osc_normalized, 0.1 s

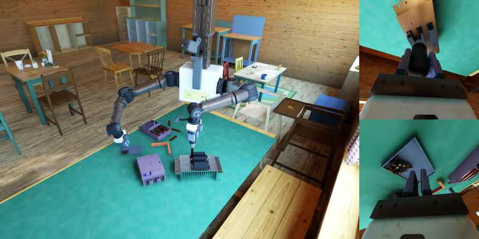R 532 -384 63, -33 20 -92, -94 -14 31, 10. L 575 128 291, 0 -2 -100, -99 13 0, 37. Base. Camera 1535 409 1024, -80 -30 -53, -36 93 0

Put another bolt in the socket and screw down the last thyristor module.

[0.008, -0.008, -0.002, -0.079, 0.024, -0.183, 0.78, 0.000, 0.000, 0.000, 0.000, 0.000, 0.000, 0.99, 0.000, 0.000, 0.000]
